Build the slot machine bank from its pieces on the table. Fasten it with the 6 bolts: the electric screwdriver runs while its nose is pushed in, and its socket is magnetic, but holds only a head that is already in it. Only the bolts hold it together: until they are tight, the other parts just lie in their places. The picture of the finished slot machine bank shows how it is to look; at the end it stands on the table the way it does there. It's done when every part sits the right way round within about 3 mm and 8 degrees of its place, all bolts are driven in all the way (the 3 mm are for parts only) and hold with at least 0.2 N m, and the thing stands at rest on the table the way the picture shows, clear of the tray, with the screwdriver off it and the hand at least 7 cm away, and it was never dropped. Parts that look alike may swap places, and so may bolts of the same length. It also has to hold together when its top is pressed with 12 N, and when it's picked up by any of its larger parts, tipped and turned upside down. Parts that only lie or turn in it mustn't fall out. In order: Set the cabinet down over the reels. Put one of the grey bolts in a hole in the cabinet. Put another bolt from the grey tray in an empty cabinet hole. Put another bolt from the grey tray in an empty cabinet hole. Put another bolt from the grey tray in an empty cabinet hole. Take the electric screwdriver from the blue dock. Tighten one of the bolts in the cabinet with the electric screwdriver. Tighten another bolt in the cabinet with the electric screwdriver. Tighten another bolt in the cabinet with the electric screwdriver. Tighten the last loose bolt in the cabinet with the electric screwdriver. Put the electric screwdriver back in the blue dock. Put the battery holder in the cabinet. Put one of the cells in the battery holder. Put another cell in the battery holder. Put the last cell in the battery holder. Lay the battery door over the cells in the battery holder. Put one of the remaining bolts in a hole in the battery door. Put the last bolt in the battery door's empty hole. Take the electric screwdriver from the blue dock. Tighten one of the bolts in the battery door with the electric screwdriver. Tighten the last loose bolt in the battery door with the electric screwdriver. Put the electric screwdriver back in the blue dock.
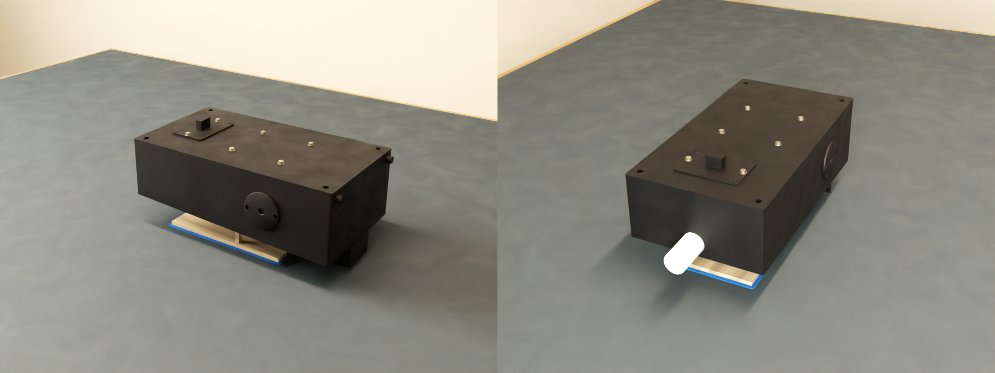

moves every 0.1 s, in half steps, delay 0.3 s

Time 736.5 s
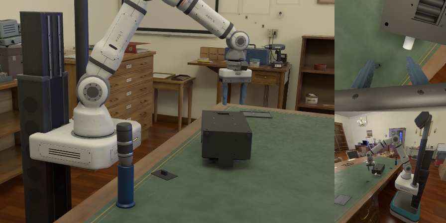C514 R566588623500600500404500472061e487485614

R529562561501468498500
R522570542501478498500
R516570526501488498500
R506556512500494500500
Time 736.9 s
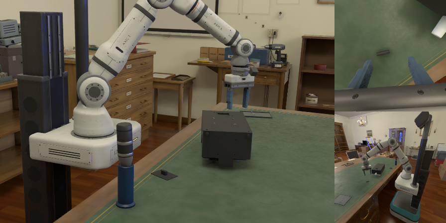C514 R573595637500600500414499450065e494491619

R501536503
R498518499
hold
hold
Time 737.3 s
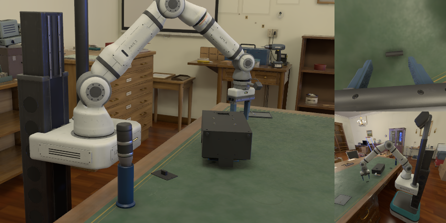C514 R577610643500600500420500440065e503499624

hold
hold
hold
hold
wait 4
